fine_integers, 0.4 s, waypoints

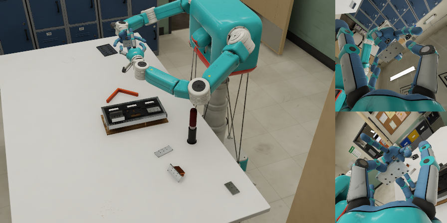R 497 -22 358, 1 100 9, 0 9 -100, 31, tips 0 -21 110, 75 0 122, 0 23 110, -75 0 122. L 497 5 357, 0 -100 8, 100 0 -1, 83, tips 0 48 123, 94 0 110, 0 -48 123, -94 0 110. Base. Camera 816 1651 1233, -23 -76 -61, -96 29 1
49737,-2181,35839,-14837,59,-50,3073,0,-2065,11041,7502,0,12188,0,2347,11009,-7545,0,12208,49675,522,35731,11418,11523,-12506,8303,0,4847,12333,9446,0,11016,0,-4796,12316,-9446,0,11016,0,0,0

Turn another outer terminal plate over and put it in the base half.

49668,-2088,35886,-14833,-63,37,1652,0,-422,9794,7573,0,12199,0,-161,9190,-7617,0,12169,49617,595,35759,11370,11522,-12392,8341,0,4897,12294,9644,0,10822,0,-4829,12316,-9644,0,10823,-104,18,-29
